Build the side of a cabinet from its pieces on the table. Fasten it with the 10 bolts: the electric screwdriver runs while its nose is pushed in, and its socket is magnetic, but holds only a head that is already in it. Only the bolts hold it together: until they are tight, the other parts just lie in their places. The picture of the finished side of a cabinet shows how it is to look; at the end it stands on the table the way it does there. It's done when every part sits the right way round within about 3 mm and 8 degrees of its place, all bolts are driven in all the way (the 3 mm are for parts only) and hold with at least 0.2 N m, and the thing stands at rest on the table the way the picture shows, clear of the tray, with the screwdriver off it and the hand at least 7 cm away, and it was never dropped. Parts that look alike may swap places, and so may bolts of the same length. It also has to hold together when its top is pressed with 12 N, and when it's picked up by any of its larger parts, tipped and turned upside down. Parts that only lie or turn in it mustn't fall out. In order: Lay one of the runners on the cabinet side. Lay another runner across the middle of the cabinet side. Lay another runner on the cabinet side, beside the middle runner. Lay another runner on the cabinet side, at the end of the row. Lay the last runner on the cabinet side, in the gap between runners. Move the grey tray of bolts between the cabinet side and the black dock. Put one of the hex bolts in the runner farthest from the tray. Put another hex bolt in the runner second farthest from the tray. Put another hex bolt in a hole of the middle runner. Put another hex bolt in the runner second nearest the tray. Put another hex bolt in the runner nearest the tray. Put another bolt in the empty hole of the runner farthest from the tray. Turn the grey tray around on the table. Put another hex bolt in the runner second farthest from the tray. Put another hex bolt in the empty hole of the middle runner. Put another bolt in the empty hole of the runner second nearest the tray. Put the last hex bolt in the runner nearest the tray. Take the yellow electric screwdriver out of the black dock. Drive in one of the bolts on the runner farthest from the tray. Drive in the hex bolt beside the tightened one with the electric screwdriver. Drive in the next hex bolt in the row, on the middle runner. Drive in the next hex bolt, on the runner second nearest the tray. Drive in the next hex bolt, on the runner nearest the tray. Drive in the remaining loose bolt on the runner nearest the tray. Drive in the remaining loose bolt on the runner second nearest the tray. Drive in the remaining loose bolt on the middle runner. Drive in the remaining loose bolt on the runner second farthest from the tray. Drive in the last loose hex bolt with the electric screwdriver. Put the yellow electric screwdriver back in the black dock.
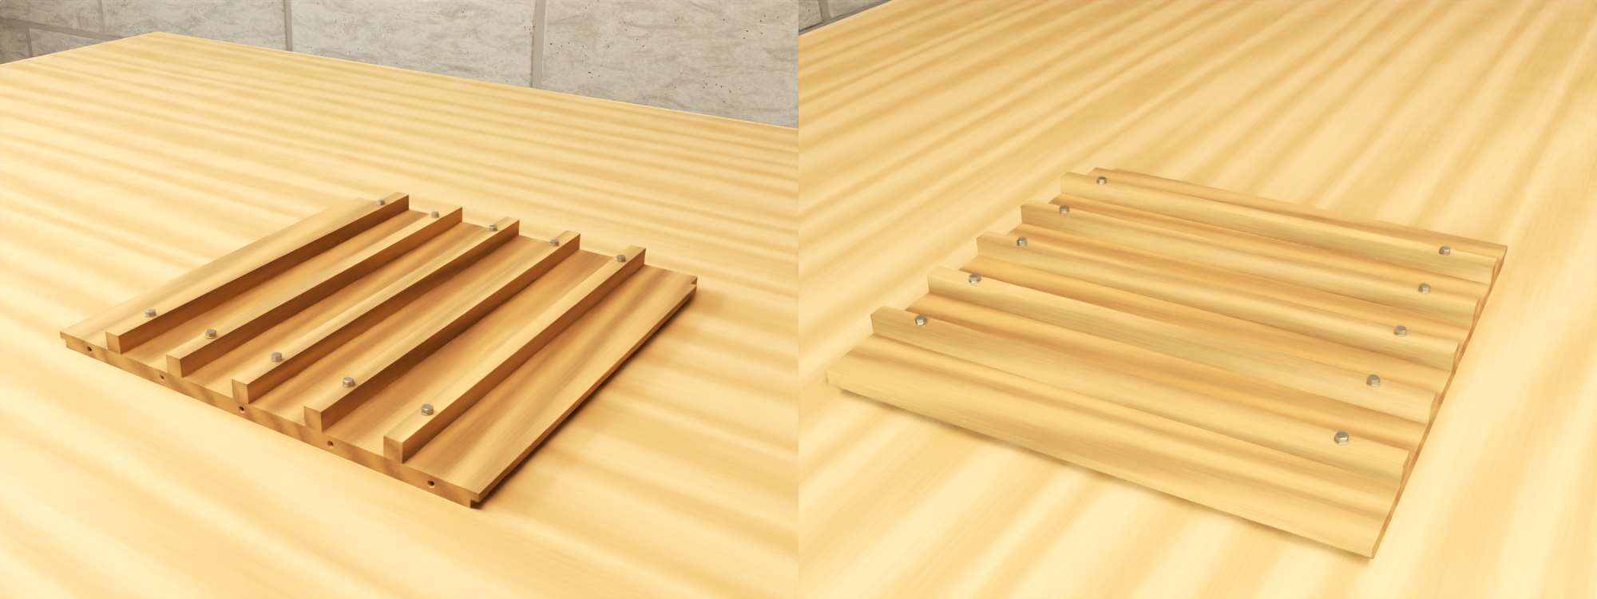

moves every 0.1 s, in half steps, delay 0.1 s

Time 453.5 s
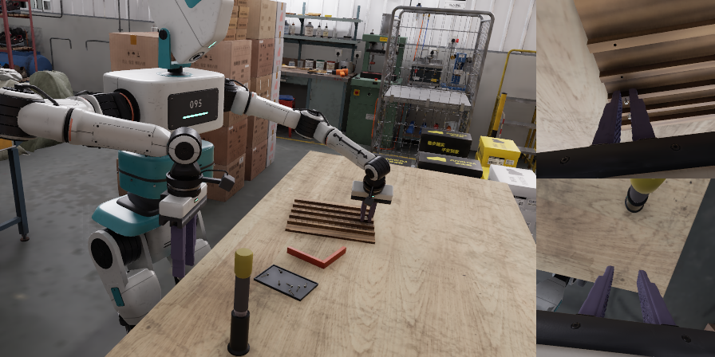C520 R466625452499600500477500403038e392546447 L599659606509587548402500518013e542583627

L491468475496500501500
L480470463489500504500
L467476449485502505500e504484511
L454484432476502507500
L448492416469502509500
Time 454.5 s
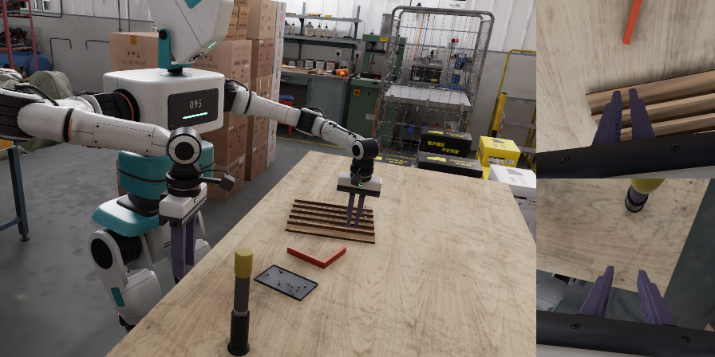C520 R466625452499600500477500403038e392546447 L578651571500600509403498523013e543581630

L443500411465502510500
L443500411465504510500
L440500406465504508500
L440500406465504508500
L439500408465504510500
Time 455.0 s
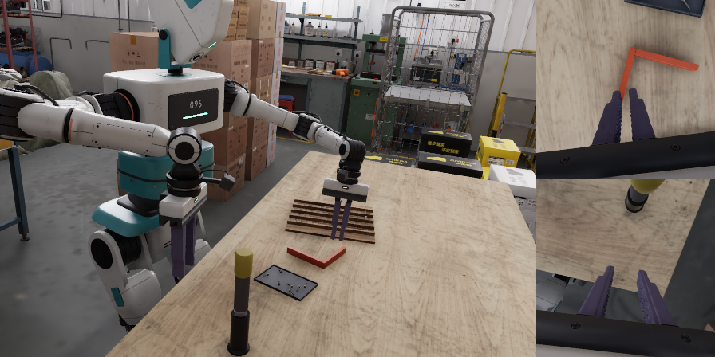C520 R466625452499600500477500403038e392546447 L564651548492598480404498526013e541587631

L441500408465502510500e489526493
L443500411465502510500
L445500411465504510500
L443500411465504508500
L445502411467504509500
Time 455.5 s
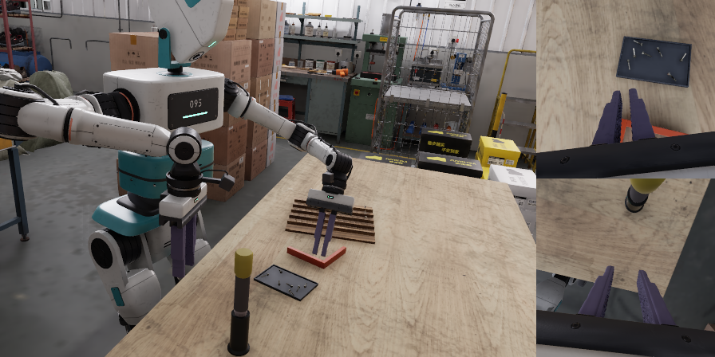C520 R466625452499600500477500403038e392546447 L546651520481583448405498531013e538595628

L444504415467504509496
L451510427472502508500
L462518442478500505500
L476528464485500503504
L486534480491500502500
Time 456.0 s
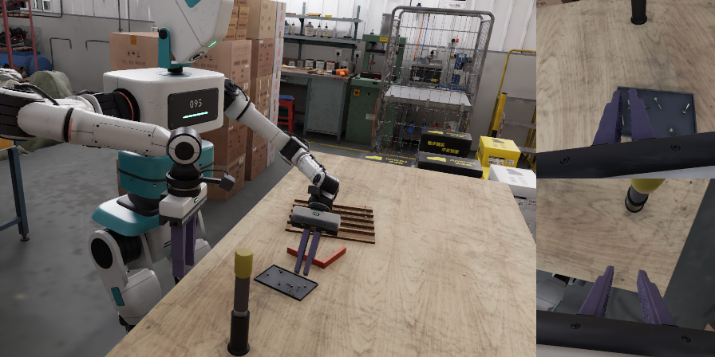C520 R466625452499600500477500403038e392546447 L534653501475567430406499533012e531606621

L496530493496500501500
L499522498
L500512500
hold
hold
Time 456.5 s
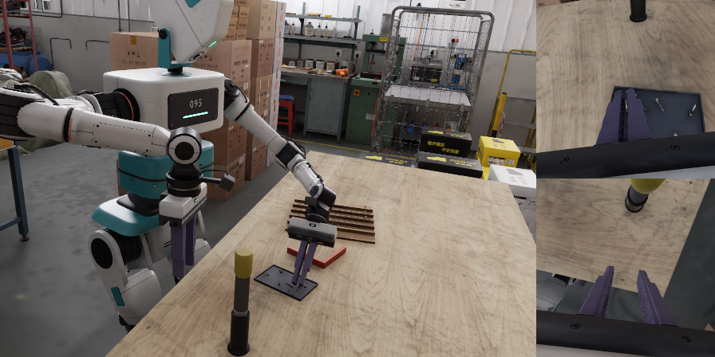C520 R466625452499600500477500403038e392546447 L532660499474564428406500533007e528611619

hold
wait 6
L500502498
L500506498
L500510498e502498499
L500510498
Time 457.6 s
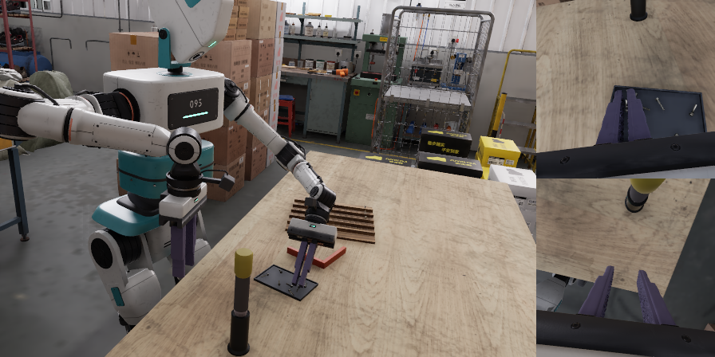C520 R466625452499600500477500403038e392546447 L532661499474564428406500533007e528611619

L502508500
L502506500
hold
L500502498
hold
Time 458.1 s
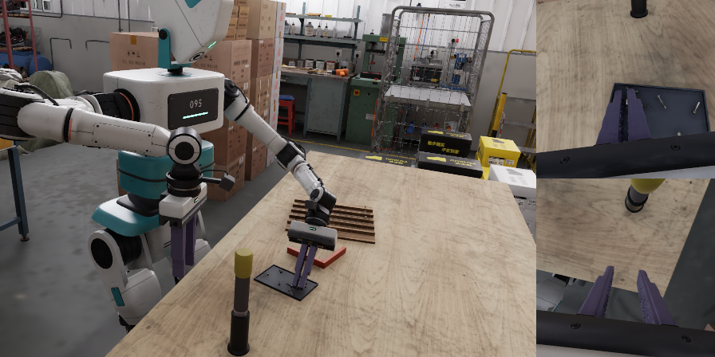C520 R466625452499600500477500403038e392546447 L532662499474564428406500533007e528611619

L500504500
hold
L500504500
L500506500
L500508502
L500510502
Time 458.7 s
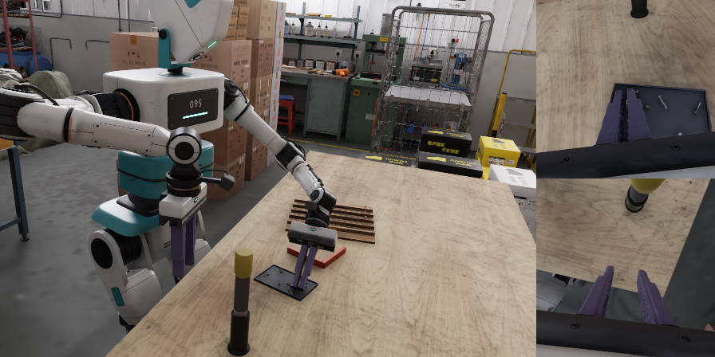C520 R466625452499600500477500403038e392546447 L532663498475564427406500533007e528611618

L500500500500500500500
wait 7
L500500502
L500502502502500500500
hold
hold
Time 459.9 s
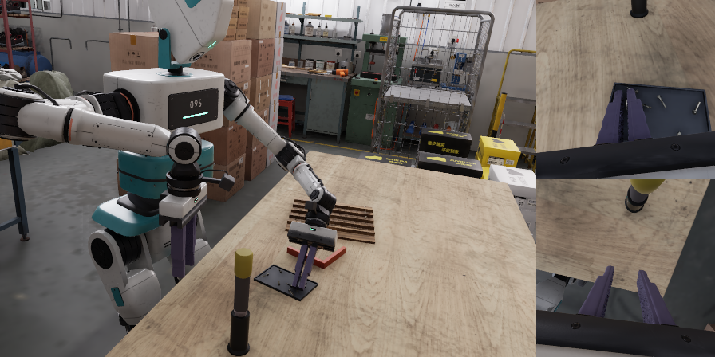C520 R466625452499600500477500403038e392546447 L532663498474564428406500533007e528611619

L500502500500500500493
hold
hold
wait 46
L501498502
L503486503502500499500
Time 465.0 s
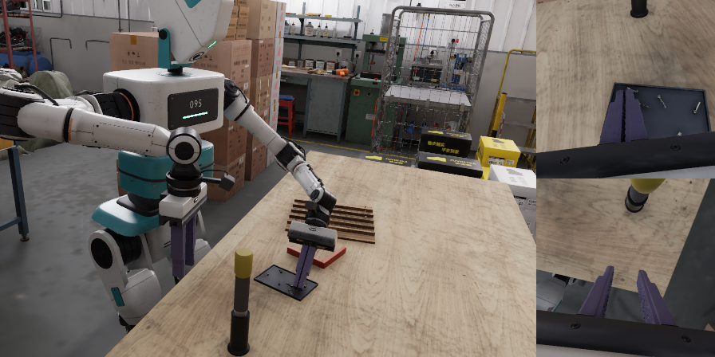C520 R466625452499600500477500403038e392546447 L532663498474564428406500533002e528611619

L510472510507500497500
L519466525511500496500
L529470542517498496500
L542480559526498494500
L550488569530498493500
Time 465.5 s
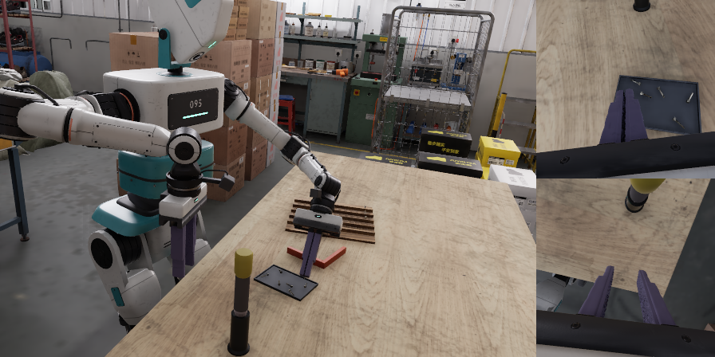C520 R466625452499600500477500403038e392546447 L538656506478573435405499532002e532606621

L553492572533498491500
L554494576535498492500
L556494579535496492500
L556494579535496492500e520456503
L554494578535498492500
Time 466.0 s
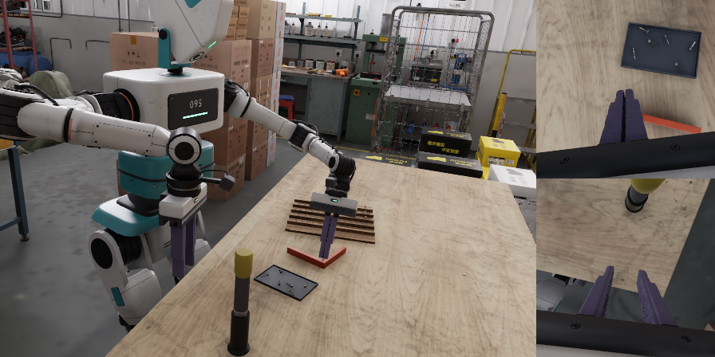C520 R466625452499600500477500403038e392546447 L553654527486591460404498529002e538595625

L553494580535498490500
L553496580535496490500
L556496579535496492500
L556496579535498492500
L556496579535498490500
